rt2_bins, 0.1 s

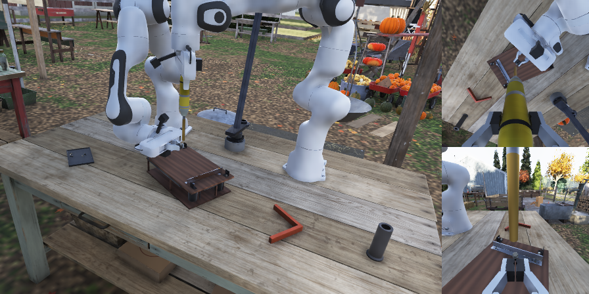R 439 -39 166, 0 100 0, 100 0 0, 2. L 436 -21 398, 0 1 -100, -75 -66 -1, 34. Camera 1263 511 648, -82 -38 -43, -45 89 8

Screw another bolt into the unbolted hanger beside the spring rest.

0 128 129 128 128 128 128 255 128 128 128 128 128 128 255
